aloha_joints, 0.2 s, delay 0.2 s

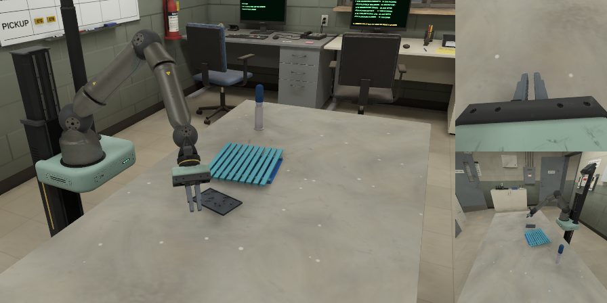R joints -33 44 -47 111 -38 8 -89, 618 -147 85, 44 -55 -71, -78 -63 0, 11. Torso joints 432. Base. Camera 1152 -992 725, -41 81 -42, 90 44 -2
[-0.579, 0.763, -0.815, 1.944, -0.666, 0.142, -1.551, 0.10, 0.432, 0.000, 0.000, 0.000]

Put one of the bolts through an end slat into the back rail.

[-0.580, 0.763, -0.815, 1.944, -0.666, 0.142, -1.550, 0.10, 0.432, -0.001, 0.089, 0.000]
